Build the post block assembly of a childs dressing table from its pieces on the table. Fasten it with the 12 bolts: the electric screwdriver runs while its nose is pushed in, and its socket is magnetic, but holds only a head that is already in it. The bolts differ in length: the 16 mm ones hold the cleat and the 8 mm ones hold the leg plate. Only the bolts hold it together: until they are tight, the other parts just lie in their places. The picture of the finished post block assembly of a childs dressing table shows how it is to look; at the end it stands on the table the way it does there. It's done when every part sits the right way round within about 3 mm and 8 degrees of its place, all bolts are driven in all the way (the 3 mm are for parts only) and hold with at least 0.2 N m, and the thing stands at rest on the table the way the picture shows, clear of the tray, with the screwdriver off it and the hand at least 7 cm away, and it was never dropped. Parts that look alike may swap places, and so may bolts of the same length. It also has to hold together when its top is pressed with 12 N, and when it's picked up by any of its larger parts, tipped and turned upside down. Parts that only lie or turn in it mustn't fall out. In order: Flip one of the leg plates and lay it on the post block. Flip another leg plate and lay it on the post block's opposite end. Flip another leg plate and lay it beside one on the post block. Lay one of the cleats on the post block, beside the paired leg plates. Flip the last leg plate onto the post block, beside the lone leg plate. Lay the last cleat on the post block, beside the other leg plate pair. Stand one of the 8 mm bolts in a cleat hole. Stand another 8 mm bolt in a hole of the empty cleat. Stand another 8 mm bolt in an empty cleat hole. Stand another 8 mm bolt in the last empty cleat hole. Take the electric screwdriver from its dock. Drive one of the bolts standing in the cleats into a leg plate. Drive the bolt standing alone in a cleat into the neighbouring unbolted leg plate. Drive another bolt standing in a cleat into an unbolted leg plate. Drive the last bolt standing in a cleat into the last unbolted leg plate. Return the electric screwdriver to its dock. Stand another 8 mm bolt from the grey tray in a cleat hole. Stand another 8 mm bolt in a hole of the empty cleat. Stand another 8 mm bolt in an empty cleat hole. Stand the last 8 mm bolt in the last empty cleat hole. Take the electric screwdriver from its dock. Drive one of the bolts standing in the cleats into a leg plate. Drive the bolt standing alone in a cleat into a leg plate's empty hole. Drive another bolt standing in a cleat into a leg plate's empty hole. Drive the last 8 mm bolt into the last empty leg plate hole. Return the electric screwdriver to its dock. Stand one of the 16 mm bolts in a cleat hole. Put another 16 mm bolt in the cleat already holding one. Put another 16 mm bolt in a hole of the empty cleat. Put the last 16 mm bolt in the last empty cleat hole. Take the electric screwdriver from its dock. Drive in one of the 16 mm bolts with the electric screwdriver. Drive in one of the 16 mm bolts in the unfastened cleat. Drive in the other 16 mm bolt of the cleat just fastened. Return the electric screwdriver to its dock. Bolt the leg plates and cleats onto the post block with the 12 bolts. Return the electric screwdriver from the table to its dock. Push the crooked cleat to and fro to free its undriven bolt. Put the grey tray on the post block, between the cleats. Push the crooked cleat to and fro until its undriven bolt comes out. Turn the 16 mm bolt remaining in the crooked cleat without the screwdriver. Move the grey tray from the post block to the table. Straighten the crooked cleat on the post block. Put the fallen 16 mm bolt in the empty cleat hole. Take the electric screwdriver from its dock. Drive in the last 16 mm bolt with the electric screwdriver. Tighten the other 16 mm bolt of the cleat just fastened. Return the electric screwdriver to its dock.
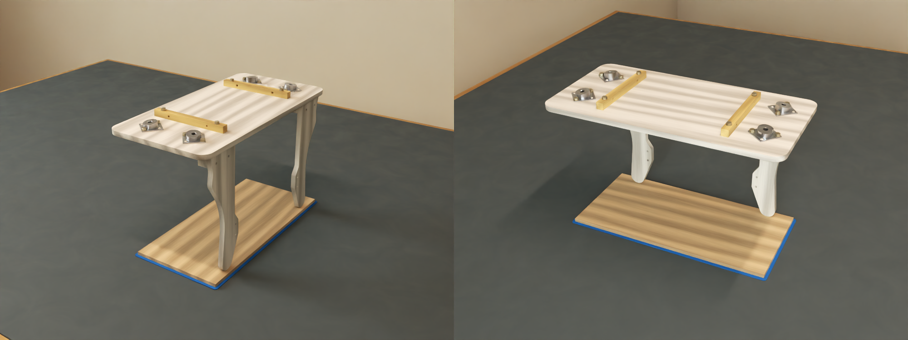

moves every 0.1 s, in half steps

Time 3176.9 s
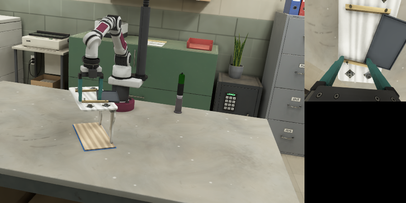C519 R443617587500600500592500539072

hold
hold
hold
hold
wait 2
